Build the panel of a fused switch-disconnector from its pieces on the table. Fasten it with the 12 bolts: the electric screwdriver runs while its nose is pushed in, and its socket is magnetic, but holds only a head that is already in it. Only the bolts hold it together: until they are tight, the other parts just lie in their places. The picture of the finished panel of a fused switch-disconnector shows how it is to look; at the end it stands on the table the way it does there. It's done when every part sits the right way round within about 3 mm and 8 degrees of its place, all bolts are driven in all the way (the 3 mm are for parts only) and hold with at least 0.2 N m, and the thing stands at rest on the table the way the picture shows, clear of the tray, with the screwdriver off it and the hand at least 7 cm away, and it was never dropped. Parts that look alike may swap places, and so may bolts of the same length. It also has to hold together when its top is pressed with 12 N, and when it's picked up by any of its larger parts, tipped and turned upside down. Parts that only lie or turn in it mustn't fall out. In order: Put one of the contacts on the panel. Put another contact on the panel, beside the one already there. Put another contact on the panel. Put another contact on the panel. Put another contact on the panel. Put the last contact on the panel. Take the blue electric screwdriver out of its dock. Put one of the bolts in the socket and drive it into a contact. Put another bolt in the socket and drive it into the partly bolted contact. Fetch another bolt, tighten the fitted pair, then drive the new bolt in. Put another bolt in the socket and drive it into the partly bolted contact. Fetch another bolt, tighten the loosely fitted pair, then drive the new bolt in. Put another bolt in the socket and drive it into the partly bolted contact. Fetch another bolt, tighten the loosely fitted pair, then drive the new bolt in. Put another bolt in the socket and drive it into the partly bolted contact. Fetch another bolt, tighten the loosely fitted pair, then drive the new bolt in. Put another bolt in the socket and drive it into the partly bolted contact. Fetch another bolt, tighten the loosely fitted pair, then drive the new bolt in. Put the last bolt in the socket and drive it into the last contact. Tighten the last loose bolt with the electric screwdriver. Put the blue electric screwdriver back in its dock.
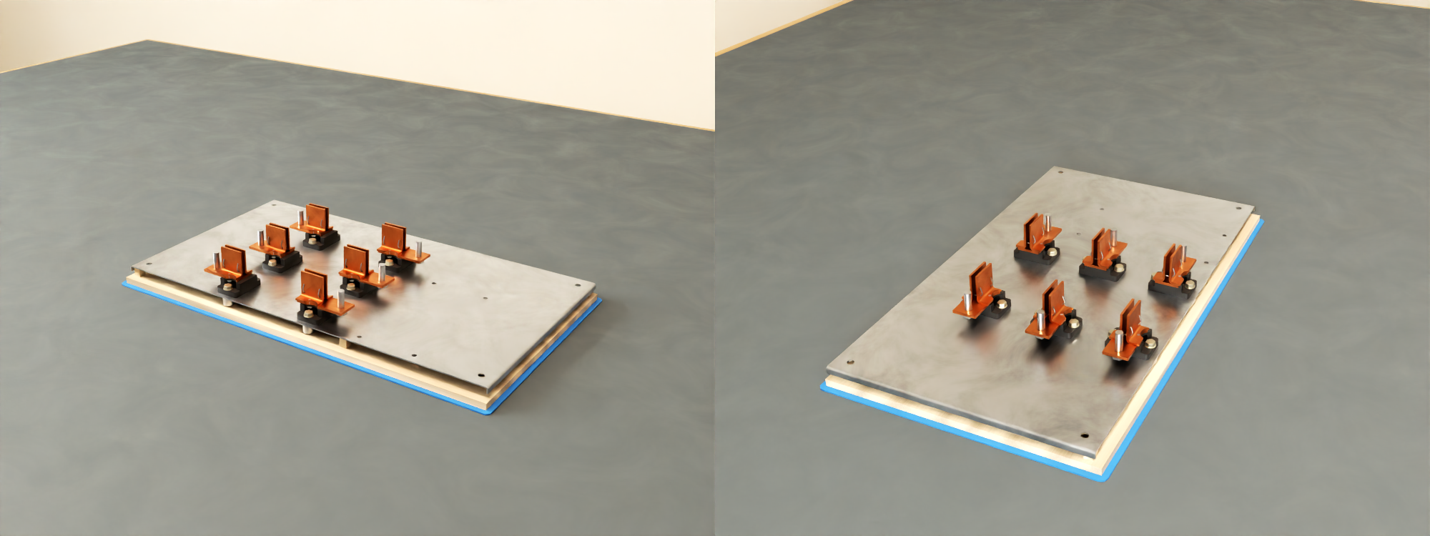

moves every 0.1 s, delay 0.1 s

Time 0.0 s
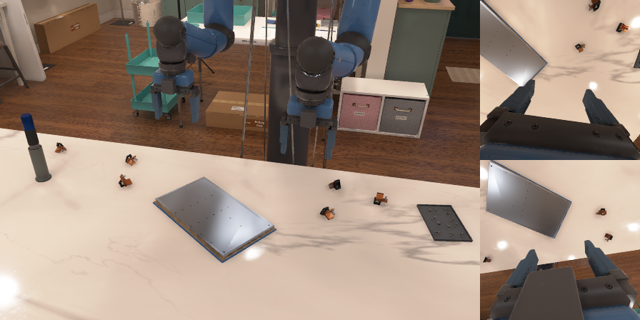C531 R463628513500600500403500524094e490592585 L545628466500600500597500476094e581587535

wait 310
R500503500 L500503500
R500508500e500508500 L500508500e500508500
R500514500e500517500 L500514500e500517500
R500520500e500523499 L500520500e500523500
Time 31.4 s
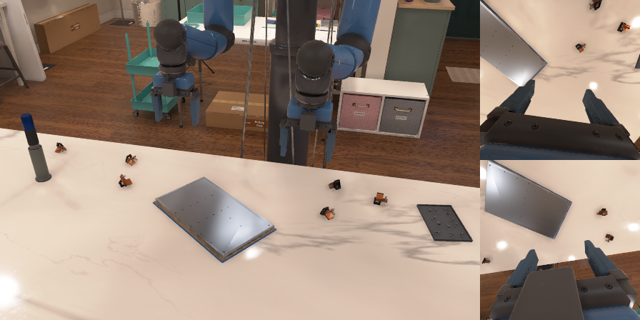C531 R463630513500600500403500524094e490593585 L545630466500600500597500476094e581589535

R500524500e500526500 L500524500e500525500
R500528500e500530500 L500528500e500530500
R500531500e500534500 L500531500e500534500
R500533501e500539499 L500533501e499539499
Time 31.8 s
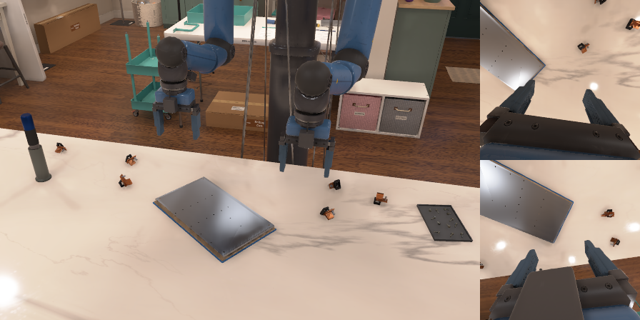C531 R463643513500600500403500524094e490603585 L545642466500600500597500476094e581599535

R500534501e499545498 L500534500e499544498
R500533500e499549497 L500533500e499548497
R500530500e499552496 L500530500e498551497
R501527501e498554496 L500527500e498552496
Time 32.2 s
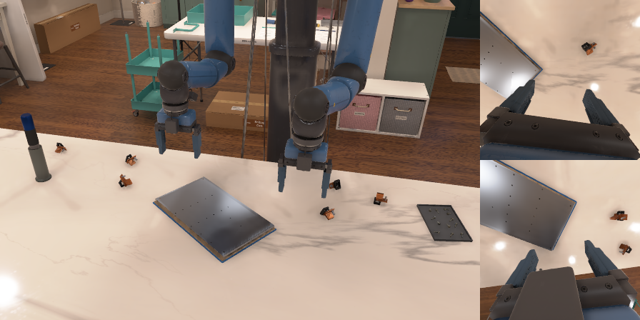C531 R463657513500600501403500524094e490613586 L545657466500600500597500476094e582609536

R500523500e498553495 L500523500e497551495
R500518500e498549495 L500518500e497547495
R500512501e498543495 L500512500e497541495
Re498534495 L500506500e497532495
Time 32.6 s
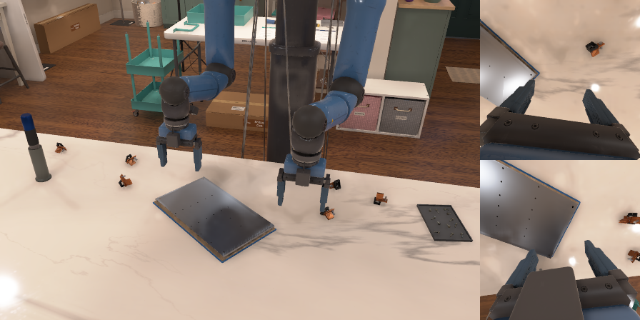C531 R463666513500600501403500524094e490623586 L545666466500600499597500476094e582619536

R500501500e498524496 L500501500e498523496
hold
hold
hold
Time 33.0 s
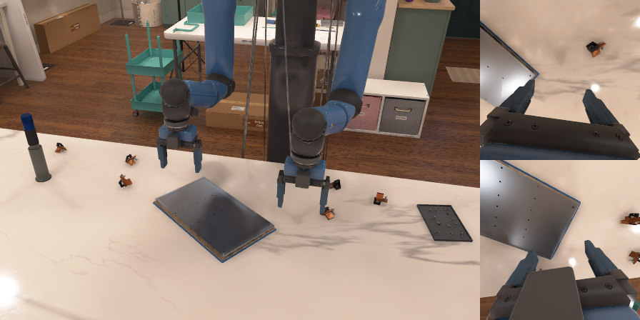C531 R463667513500600500403500524094e490632585 L545667466500600500597500476094e581627535

hold
hold
hold
hold
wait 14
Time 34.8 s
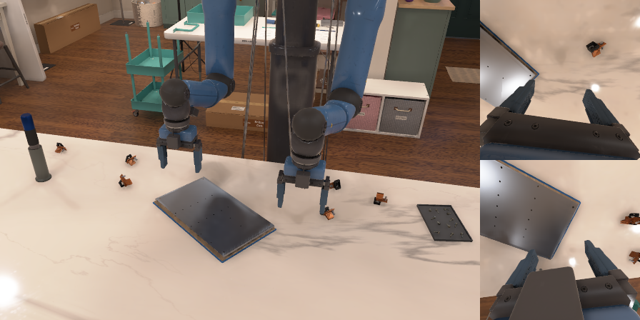C531 R463668513500600500403500524094e490631585 L545668466500600500597500476094e581627535

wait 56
R500500500500500500468
R496501501500504500500
R488502503500511500500
R479503504500519500500
R470505505500526500500
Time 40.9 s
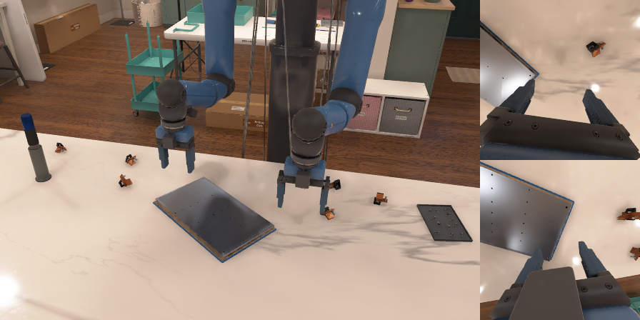C531 R461668513500600500405500531072e489631585 L545668466500600500597500476094e581627535

R464506506500531500500
R461506508500534500500
R459506509500536501500
R458507508500537501500
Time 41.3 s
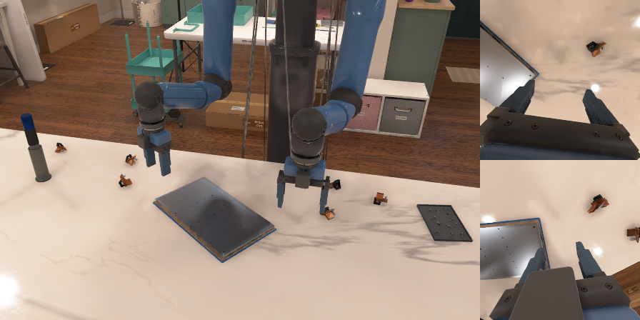C531 R444671517501600500434501575062e487631582 L545668466500600500597500476094e581627535

R458507508500536501500
R458507508501536501500
R461507507500534500500
R465507506500530500500
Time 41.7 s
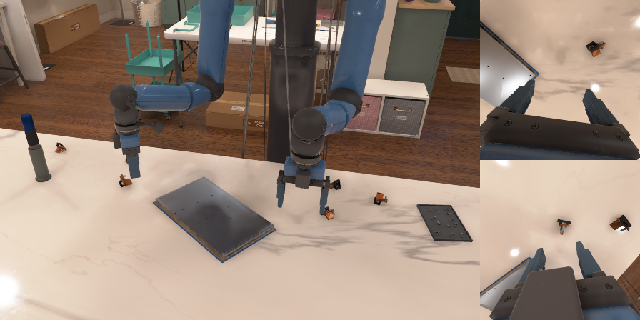C531 R428674520501600500476500597062e481630577 L545668466500600500597500476094e581627535

R473505505500523501500
R482503504500516501500
R491502502500510501500
R496500501
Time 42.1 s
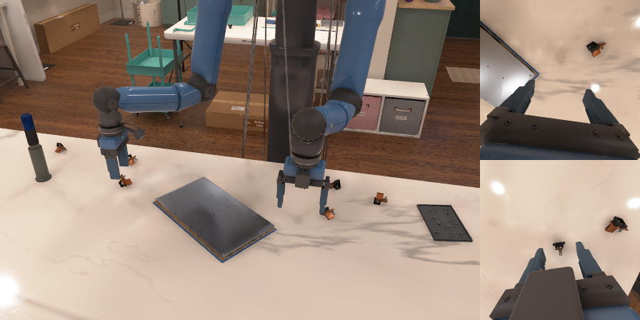C531 R415677522501600500515500599062e475629574 L544668466500600500597500476094e581627535

hold
hold
hold
hold
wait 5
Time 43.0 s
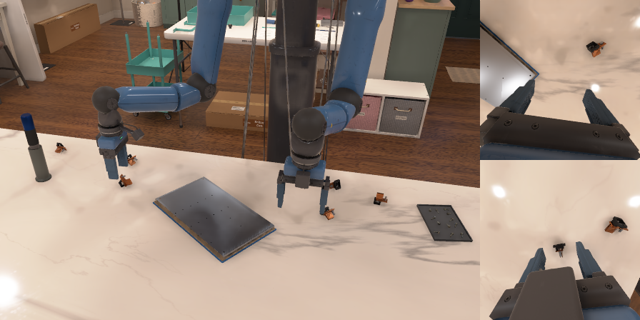C531 R414677522500600500516500599062e475629574 L545668466500600500597500476094e581627535

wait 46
R500503499
R500510499500499500500
R499515500
R499517500500499500500
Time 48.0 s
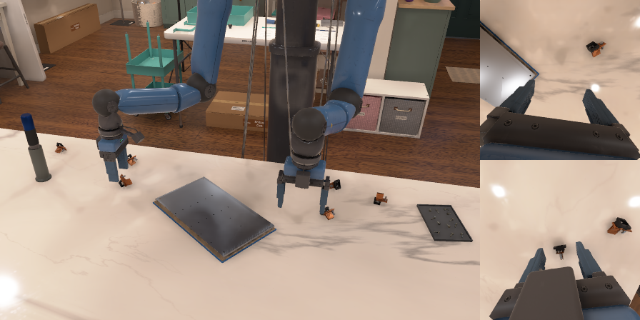C531 R414680522500600500516500599062e475629573 L545668466500600500597500476094e581627535

R499516500
R500514500
R500510500
R500505500
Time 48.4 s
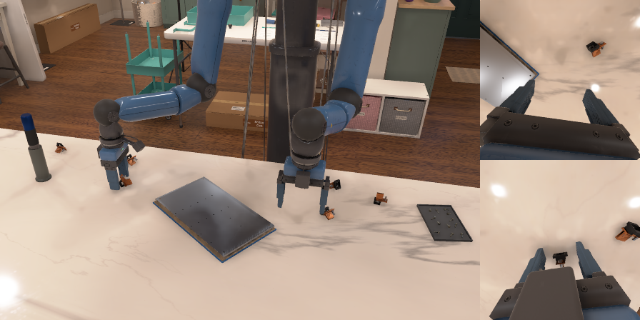C531 R414686522500600500515500599062e475629574 L545668466500600500597500476094e581627535

hold
hold
R500499500500500500460
R501500500500500500460
R500500500500500500460
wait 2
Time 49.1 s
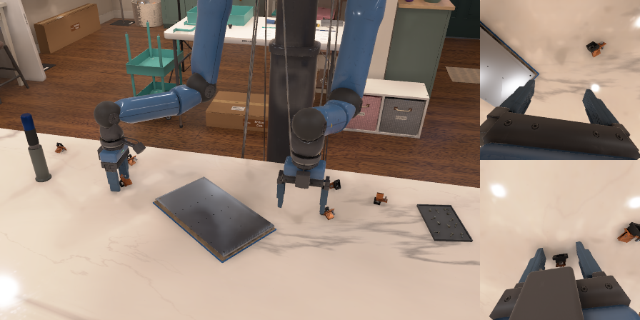C531 R414688522500600500515500599059e475629574 L545668466500600500597500476094e581627535

R500499500500500500460
R500499500500500500463
hold
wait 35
R500493500
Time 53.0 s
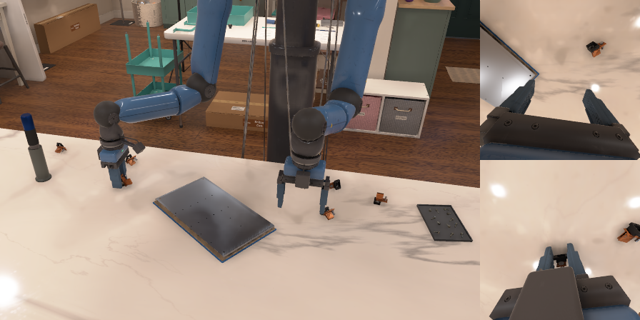C531 R414687522500600500515500599029e475629573 L545668466500600500597500476094e581627535

R500483500
R502476497500498499500
R505472493501496499500
R511475483502492499500
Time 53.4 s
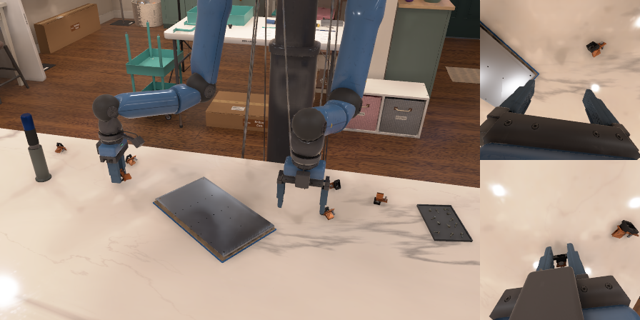C531 R414681521500600500514500599029e475629573 L545668466500600500597500476094e581627535

R518481472503487499500 L500499500500500500460
R522486465504482498500 L493497499498500501460
R523489461504480497500 L483495499494501503460
R524491459504480497500 L471492499490502505500
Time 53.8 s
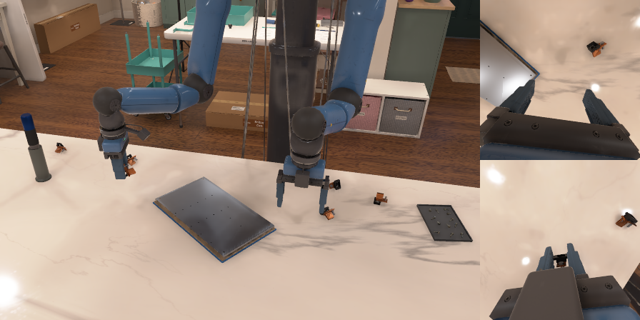C531 R420673513501600504499496600029e473628567 L544667466500600499597500476094e581627535

R525492459503480498500 L461489498487502507500
R525491459503480498500 L454487498485502508460
R525490459503480497500 L451486498484502509462
R524490458504480497500 L448485497483502510500
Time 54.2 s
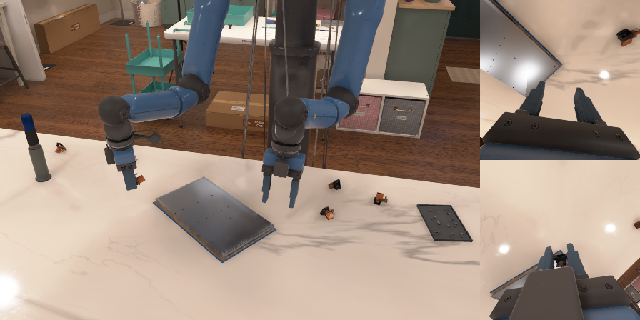C531 R432668492502599511464490593029e471623554 L527663465490598480596505473054e579627539

R523492458504480498500 L447485498483502509500
R523491459503480498500 L447485499483503509500
R524490460503480498500 L447485499482503510500
R524490460503480498500 L448484499482502510500
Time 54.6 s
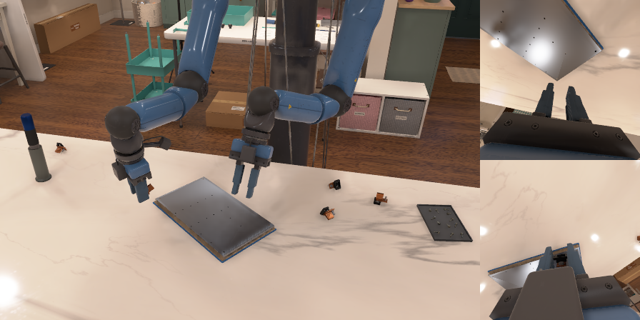C531 R442665474501598518437487577029e471615537 L504656465476587457594510468026e574627542

R524490459503480498500 L449484499483502509500
R521490463503482498500 L449483500483503509500
R518492468503485498500 L449482500483503509500
R513494476502489498500 L456487497486502508500
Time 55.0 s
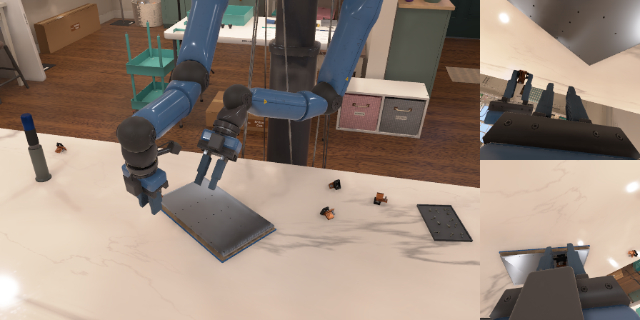C531 R453660456498597524417485554029e473601520 L481649464463569438591513461026e568626543

R509495484501492499500 L466494493490501506500
R505497492 L477501491494501503500
R502499497 L487505489497501501500
L495504492
